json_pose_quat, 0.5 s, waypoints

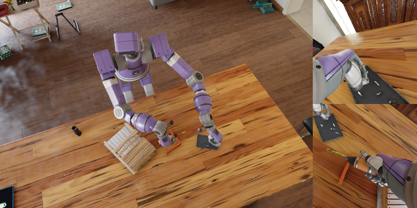R 538 36 838, -55 7 -83, 83 7 -55, 0, tips 66 96 79, 21 31 75, 5 28 62, -11 27 54. L 680 330 782, 13 -16 -98, -79 -61 0, 0, tips 17 -39 106, 19 -51 108, 7 -45 63, -10 -43 56. Base. Camera 1222 -160 2397, -52 12 -84, 34 94 -7
{"right": {"position": [0.538, 0.036, 0.838], "rotation": [0.234, -0.660, -0.693, 0.175], "gripper": 0.000, "thumb": [0.066, 0.096, 0.079], "index": [0.021, 0.031, 0.075], "middle": [0.005, 0.028, 0.062], "ring": [-0.011, 0.027, 0.054]}, "left": {"position": [0.680, 0.330, 0.782], "rotation": [0.045, 0.892, -0.439, 0.096], "gripper": 0.000, "thumb": [0.017, -0.039, 0.106], "index": [0.019, -0.051, 0.108], "middle": [0.007, -0.045, 0.063], "ring": [-0.010, -0.043, 0.056]}, "base": [0.000, 0.000, 0.000]}

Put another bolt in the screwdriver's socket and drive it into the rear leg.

{"right": {"position": [0.538, 0.035, 0.839], "rotation": [0.233, -0.660, -0.693, 0.174], "thumb": [0.064, 0.095, 0.080], "index": [0.021, 0.031, 0.069], "middle": [0.006, 0.030, 0.059], "ring": [-0.011, 0.030, 0.050]}, "left": {"position": [0.629, 0.288, 0.800], "rotation": [-0.002, 0.841, -0.505, 0.193], "thumb": [0.019, -0.050, 0.100], "index": [0.021, -0.041, 0.101], "middle": [0.007, -0.044, 0.063], "ring": [-0.010, -0.043, 0.055]}}
